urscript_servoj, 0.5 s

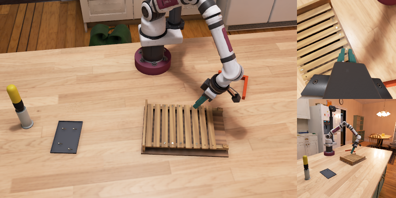R joints -27 47 91 -32 77 142, 335 128 65, -26 -32 -91, -77 64 0, 11. Camera 1131 -171 995, -67 9 -74, 13 99 0
servoj([-0.4749, 0.8160, 1.5910, -0.5573, 1.3441, 2.4751])
rq_move(220)

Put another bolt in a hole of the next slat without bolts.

servoj([-0.4753, 0.8007, 1.5795, -0.5667, 1.3787, 2.4588])
